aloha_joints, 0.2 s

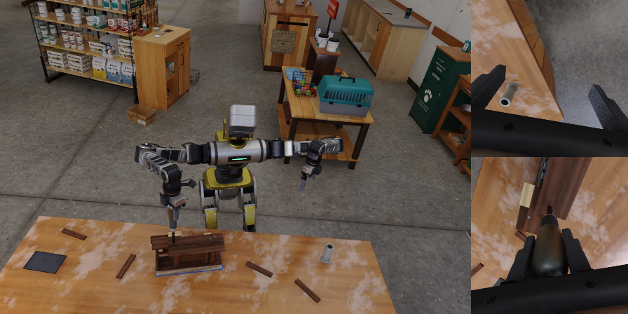R joints 133 54 -113 80 -69 106 -95, 454 -356 335, 1 -1 -100, 87 50 0, 34. L joints 124 74 -89 123 -62 113 -86, 299 302 300, 0 1 -100, -64 76 1, 110. Torso joints 338. Base. Camera 1449 -395 1346, -78 22 -58, 22 97 8
[2.164, 1.291, -1.545, 2.139, -1.085, 1.971, -1.493, 1.00, 2.314, 0.942, -1.965, 1.401, -1.201, 1.857, -1.665, 0.31, 0.338, 0.000, 0.000, 0.000]

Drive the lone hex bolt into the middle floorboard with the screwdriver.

[2.164, 1.289, -1.545, 2.137, -1.085, 1.972, -1.493, 1.00, 2.306, 0.945, -1.968, 1.403, -1.199, 1.853, -1.666, 0.22, 0.337, 0.000, 0.000, 0.000]
